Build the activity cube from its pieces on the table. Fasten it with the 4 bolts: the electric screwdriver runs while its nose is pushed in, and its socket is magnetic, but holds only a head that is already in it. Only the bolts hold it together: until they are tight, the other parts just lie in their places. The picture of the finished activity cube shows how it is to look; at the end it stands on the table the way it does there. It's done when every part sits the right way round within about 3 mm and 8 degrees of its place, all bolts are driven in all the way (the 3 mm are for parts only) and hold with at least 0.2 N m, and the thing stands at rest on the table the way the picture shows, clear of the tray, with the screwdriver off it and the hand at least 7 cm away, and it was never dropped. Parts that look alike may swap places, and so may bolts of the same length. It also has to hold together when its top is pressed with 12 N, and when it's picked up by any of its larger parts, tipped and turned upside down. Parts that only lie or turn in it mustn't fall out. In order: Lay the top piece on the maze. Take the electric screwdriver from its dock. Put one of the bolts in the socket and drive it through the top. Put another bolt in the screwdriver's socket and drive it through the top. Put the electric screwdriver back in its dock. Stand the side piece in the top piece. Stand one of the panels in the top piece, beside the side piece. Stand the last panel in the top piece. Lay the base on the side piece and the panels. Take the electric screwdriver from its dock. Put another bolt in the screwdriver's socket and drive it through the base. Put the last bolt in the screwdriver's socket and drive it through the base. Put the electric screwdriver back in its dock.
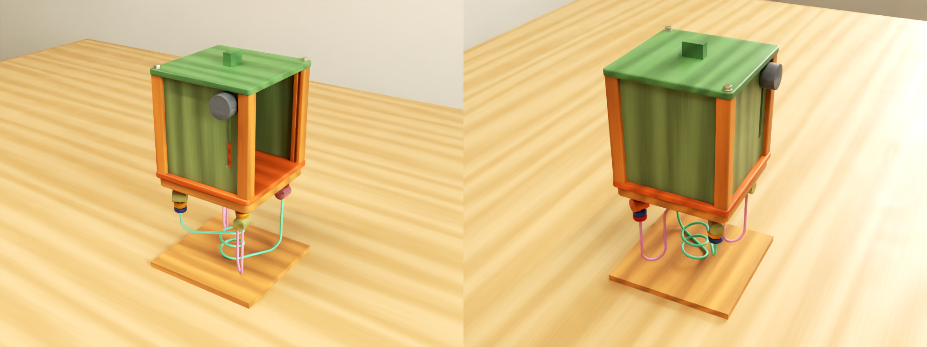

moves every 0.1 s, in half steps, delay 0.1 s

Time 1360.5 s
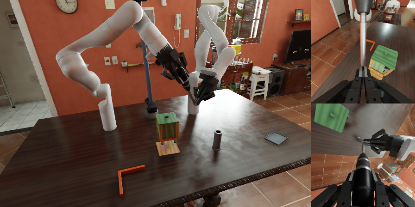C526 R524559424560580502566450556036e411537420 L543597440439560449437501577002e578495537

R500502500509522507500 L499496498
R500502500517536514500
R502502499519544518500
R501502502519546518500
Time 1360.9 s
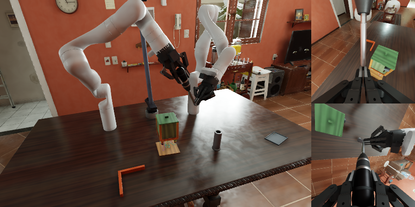C526 R524559424554584499578450539036e413533423 L543596440439560449437501577002e578495537

R501502502518544516500e544472531
R503502501512532512500
R503502501498500501500 L499498498
R503500501484468487500
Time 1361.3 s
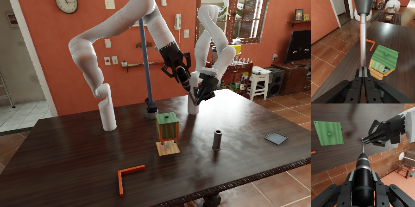C526 R524559424545589496589456513036e421527429 L543596440439560449437501577002e578495537

R501502497480454480500
R501502497480450480500
R502502499479450481500e468550457
R500500500479450481500
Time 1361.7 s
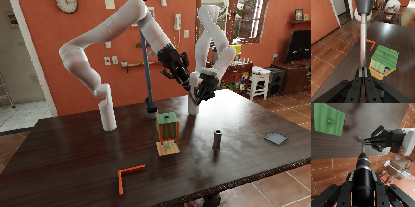C526 R524559424555583499576450543036e413532424 L543596440439560449436501577002e578495537

R500502500479452481500
R500502500481452482500e495572454
R502502499479452483500e519590448
R502502499481456482500e529590452
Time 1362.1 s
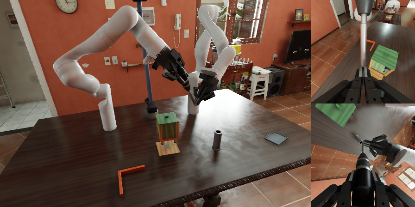C526 R524559424565575509544453576036e409544416 L543596440439560449437501577002e578495537

R501504497491472489500
hold
hold
hold
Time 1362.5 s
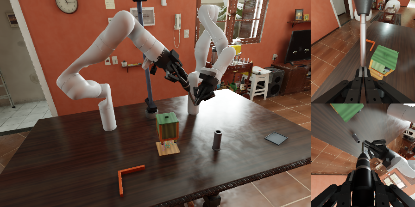C526 R524559423568571516527455585036e413556409 L543596440439560449437501577002e578495537

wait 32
L497500499
R503500501501504502500
R503500501508520508500
R503500501515536513500 L499496498
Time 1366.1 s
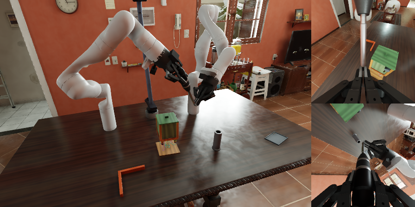C526 R524559423568572515529455585036e413555410 L543597440439560449437501577002e578495537

R503498501517544514500e503456523
R500500500518546516500
R500498500518546516500
R500498500515538513500
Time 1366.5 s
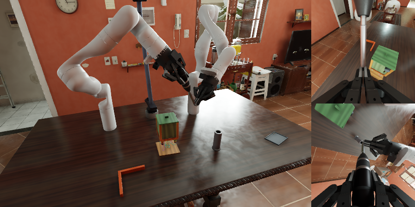C526 R524559423563578506555450567036e414547414 L543596440439560449437501577002e578495537

R503498501500504500500
R503498501486470489500e494538476
R501500497481456482500e496566460
R501502497481454482500 L498500501
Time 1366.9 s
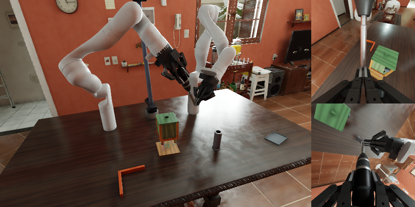C526 R524559424561579503559451564036e415545415 L543596440439560449437501577002e578495537

R500500500481454482500e512570467
R500500500480454480500e529580468
R500500500480454480500e542584471
R500500500480454480500e548576479
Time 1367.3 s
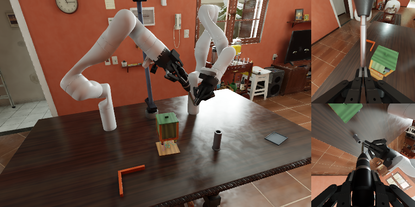C526 R524559423568572515528456586036e418559408 L543596440439560449437501577002e578495537

R502500499481456482500e554566488
R503500501481456482500e557558495
R501500502485464485500e552544499
R500500500492480491500
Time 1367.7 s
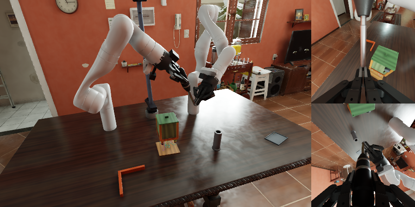C526 R524559423569567528492468594036e429573406 L543596440439560449437501577002e578495537

hold
hold
hold
hold
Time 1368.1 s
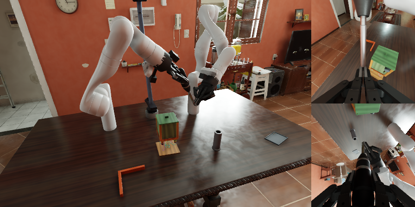C526 R524559423569565532483472594036e432576406 L543596440439560449437501577002e578495537

hold
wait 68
L499500498498500501514
L499500498498500501506
L500500500
